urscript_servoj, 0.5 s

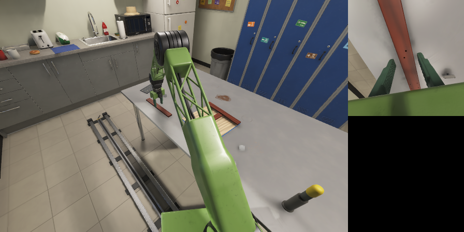R joints -14 54 82 0 44 -23, 966 234 34, 0 0 -100, 61 -80 0, 54. Torso joints 580. Base. Head -5 42. Camera 23 187 748, 74 -7 -67, -9 -100 0
servoj([-0.2519, 0.9339, 1.4383, -0.0008, 0.7676, -0.3995])
rq_move(121)
set_torso([0.580])
set_base([0.000, 0.000, 0.0000])
set_head([-0.0886, 0.7331])

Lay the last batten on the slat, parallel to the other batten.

servoj([-0.2550, 0.9667, 1.4285, -0.0008, 0.7456, -0.3966])
rq_move(140)
set_base([0.000, 0.000, -0.0001])
set_head([-0.0862, 0.7344])
